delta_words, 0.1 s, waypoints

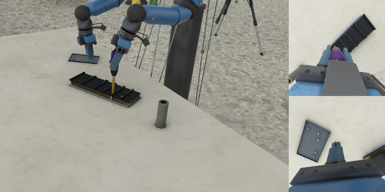R -205 676 1599, 16 98 11, 57 0 -82, 2. L -72 569 1288, -34 94 -5, -10 1 100, 38. Base. Camera 735, 5 48 88, 100 -9 0

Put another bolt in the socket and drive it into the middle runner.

R right 22 up 4 near 24 tipaway 5 cw 23 tipright 10 close 2 L right 1 down 4 away 1 cw 1 close 10 B500500500
